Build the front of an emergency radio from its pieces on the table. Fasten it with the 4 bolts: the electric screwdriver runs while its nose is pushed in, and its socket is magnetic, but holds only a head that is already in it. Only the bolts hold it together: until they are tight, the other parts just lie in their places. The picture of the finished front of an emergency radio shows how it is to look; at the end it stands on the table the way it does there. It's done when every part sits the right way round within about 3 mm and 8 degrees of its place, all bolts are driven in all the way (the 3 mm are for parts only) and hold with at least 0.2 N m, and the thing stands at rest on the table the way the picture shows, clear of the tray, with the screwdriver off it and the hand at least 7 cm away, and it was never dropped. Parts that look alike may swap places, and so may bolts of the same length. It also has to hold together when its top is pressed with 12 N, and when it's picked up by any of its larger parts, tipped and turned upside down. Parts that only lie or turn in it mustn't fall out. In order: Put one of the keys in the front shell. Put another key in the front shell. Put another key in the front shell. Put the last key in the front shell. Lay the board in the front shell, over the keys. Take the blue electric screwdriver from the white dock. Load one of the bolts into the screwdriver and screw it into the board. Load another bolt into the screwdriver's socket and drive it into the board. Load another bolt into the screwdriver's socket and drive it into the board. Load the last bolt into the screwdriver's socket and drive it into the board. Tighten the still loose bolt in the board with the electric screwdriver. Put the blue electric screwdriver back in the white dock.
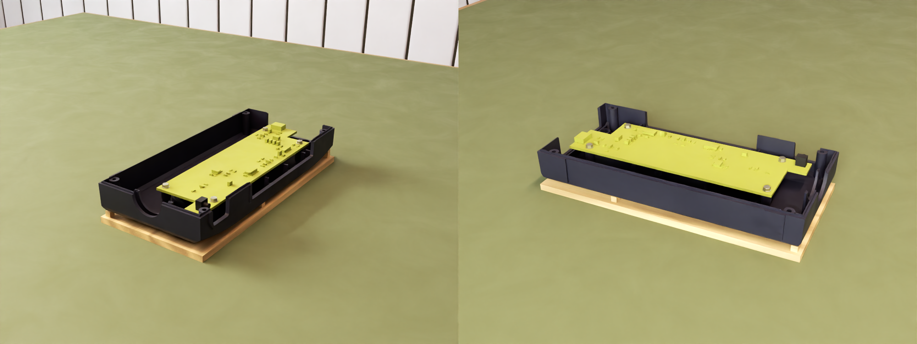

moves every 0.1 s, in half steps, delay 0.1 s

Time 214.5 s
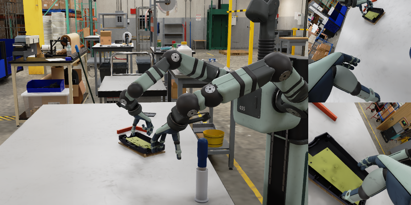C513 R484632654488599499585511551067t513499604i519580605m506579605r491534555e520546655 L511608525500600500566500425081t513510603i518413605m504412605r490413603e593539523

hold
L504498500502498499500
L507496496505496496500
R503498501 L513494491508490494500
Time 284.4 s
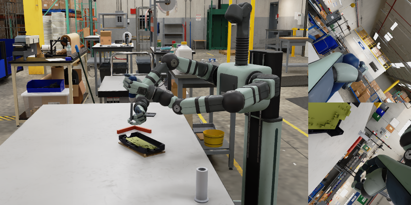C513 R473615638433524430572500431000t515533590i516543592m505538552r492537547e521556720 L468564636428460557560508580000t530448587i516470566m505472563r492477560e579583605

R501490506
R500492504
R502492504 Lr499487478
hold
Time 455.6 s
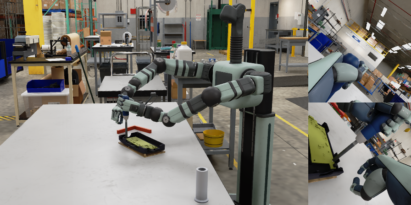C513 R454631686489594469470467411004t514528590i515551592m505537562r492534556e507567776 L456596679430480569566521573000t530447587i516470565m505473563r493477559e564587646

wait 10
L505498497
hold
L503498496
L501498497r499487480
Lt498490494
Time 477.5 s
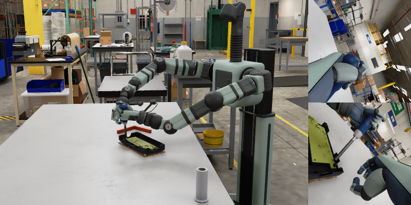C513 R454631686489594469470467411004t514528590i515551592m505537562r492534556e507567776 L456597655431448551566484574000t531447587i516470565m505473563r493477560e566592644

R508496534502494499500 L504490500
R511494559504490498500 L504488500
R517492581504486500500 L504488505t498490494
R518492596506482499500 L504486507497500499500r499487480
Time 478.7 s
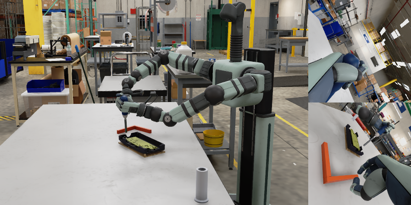C513 R463631740500598478501478402004t514528590i515551592m505537562r492534556e515559809 L456588660431454556566492575000t531447586i517471565m505473563r493477559e567584642

R521506601507480501500 L503480525484500499500
R519506602507482501500 L502482526484500499500
R519506602507482501500 L502480528482500500500
R518510600507482501500 L503480530482500500500i500493477
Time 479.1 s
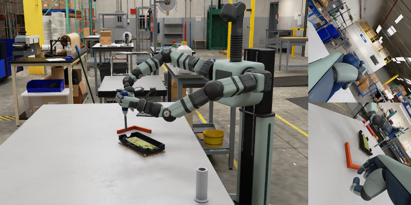C513 R467633763503598483515483403004t514528590i515551592m505537562r492534556e520557817 L456585666430462561565501576000t531447586i517471565m505473563r493477559e566579642

R518512600507480501500 L503480530482500500500
R518510600509480500500 L504480527482500500500
R520510599508482503500 L502482523484500499500
R522512600508482503500 L503484521487502500500
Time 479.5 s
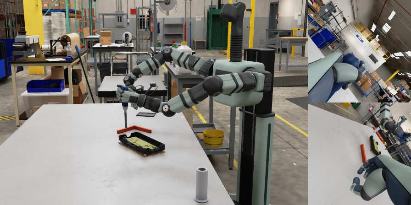C513 R471635785504599488529488405004t514528590i515551592m505537562r492534556e522555820 L456582672430470565565511575000t531447586i516471565m505473563r493477559e565575643

R522514600507480501500 L505484520487502500500
R521514599507480501500 L505484520487500500500
R520518595506482504500 L503486516488500499500t497490494
R517518585506484504500 L503490512491500500500r499487480
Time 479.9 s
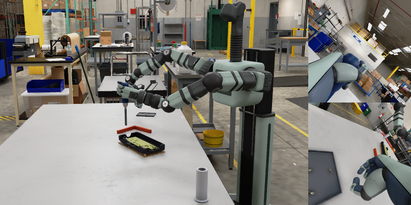C513 R475639807503600493542492409004t514528590i515551592m505537562r492534556e523556821 L456579677430477568566518573000t531447586i516471565m505473563r493477559e565570644

R516516570505488502500 L504492509494500501500
R514512547504492500500 L504494507496500500500
R510508526503494501500 L504494505
R507502510 L505496502
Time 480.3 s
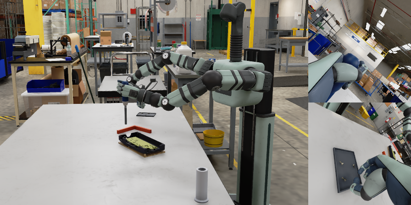C513 R477643820503600496549496413004t514528590i515551592m505537562r492534556e522560822 L456578679430479569566521572000t531447587i516470565m505473563r493477559e564569645

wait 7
Li501493477
hold
Lr500487481
hold
hold
hold
Lm501491480
Lr499487480
hold
hold
Lm500491480
Li500493477r498487480
hold
R504500500
R505506502
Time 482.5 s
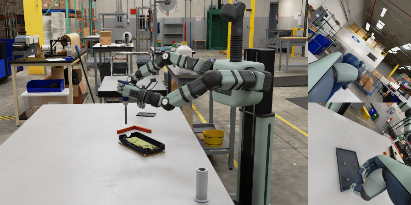C513 R477643821502600497550496413004t514528590i515551592m505537562r492534556e522561822 L456578679430479569566521572000t531447587i516471565m505473563r493477559e564568645

R508516503
R511524504
R511524504
R509522505
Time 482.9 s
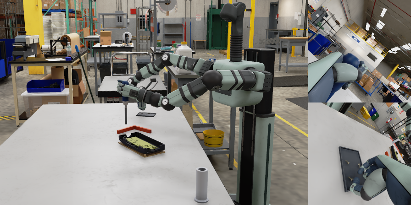C513 R478647822502600497550496413004t514528590i515551592m505537562r492534556e522563822 L456578679430479569566521572000t531447587i516470565m505473563r493477559e564568645

R508518503
R504514500
R504508498
R504506500 Lt498490494
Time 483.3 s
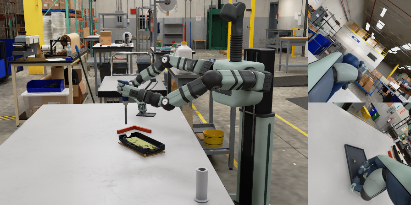C513 R479651823502600497550496413003t515528590i515551592m505537562r492534556e522566822 L456578679431479569566521572000t531447587i516470565m505473563r493477559e564568645

Rt500500502
Rt500501502i500497500 L501498502
Rt500503502i500495500
R505506497i501495500
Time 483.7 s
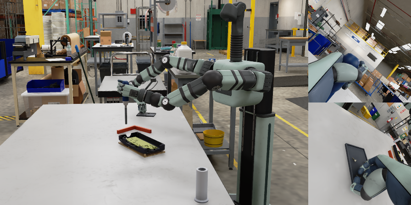C513 R479651823502600497550496413002t515529589i515551592m505537562r492534556e521567822 L457578679431479569566521572000t531447587i516470565m505473563r493477559e564569645

Ri501494500 Lt498490493r499487481
Rt500501502i501495499
R505504497t500501501i500496499
Rt500502501
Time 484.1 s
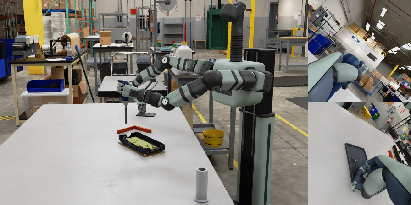C513 R479652822502600497550496413000t515532589i516544592m505537562r492534556e521567822 L456578679431479569566521572000t531447587i516470565m505473563r493477560e564569645

Rt500499500r500500499 L503496501497500499500
Ri500497498m500500498r500500498 Li501493477m500491480
Rt500499500m500500497
R504502500r500500497
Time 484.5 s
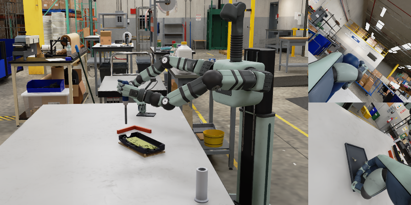C513 R479652822502600497550496414000t514532589i516544592m505537562r492534555e521567822 L456578679430480569566521572000t531447586i516470565m505473563r493477560e564568645

R504500500i500498499m500500497
R504498500r500500498
R504494500r500501498
R504492498
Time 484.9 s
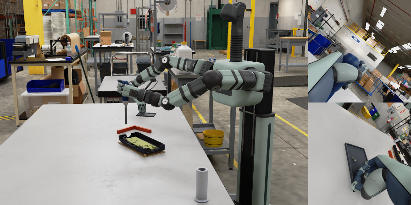C513 R479652822502600497550496413000t514532589i516543591m505537558r492534552e521567822 L456578679430480569566521572000t531447586i517471565m505473563r493477560e564568645

R502490495497502499500t500501500
R502490490t500502500
R501492488496500497500
R500494487495498498500 Lt497490494i500493477
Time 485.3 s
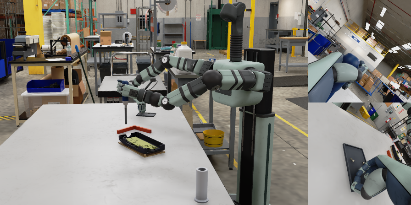C513 R479651822503600496549495413000t514531589i516543591m505537558r492535551e522566823 L456578679430480569566521572000t531447586i517471565m505473563r493477560e564568645

R499498489495500498500 L504498498
R501500493t501502499
hold
hold
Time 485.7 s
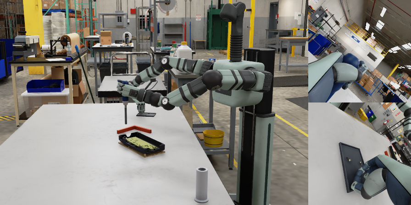C513 R478651820505600493549491413000t514532590i516543591m505537558r492535551e521568822 L456578679430480569566521572000t531447587i516470565m505473563r493477560e565568645

hold
Rt500502499
hold
Rt500503498i500497499m500500499
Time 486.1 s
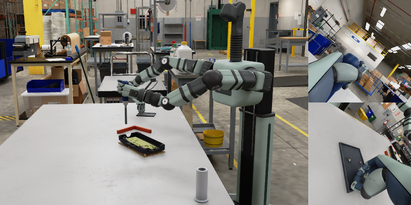C513 R478651819504600493549491413000t515532590i516543591m505537558r492535551e521568822 L456578679430480569566521572000t531447587i516470565m505473563r493477560e565568645

Rt500504498m500500498r500500499
R504500498
R505502497i501496498m500500498r500500498 Lr500487480
R505504497
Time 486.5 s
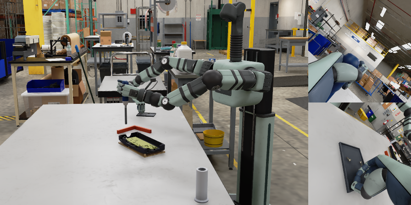C513 R478651819504600493549491413000t514532590i516543592m505537556r492535550e521569822 L456578679430480569566521572000t531447587i516470565m505473563r493477560e565568645

R506504499r500501499
R504504500t500503499i500498499 Lr499487480
Rt500501500i500499500r500500501
R504504500t500499500i500501500
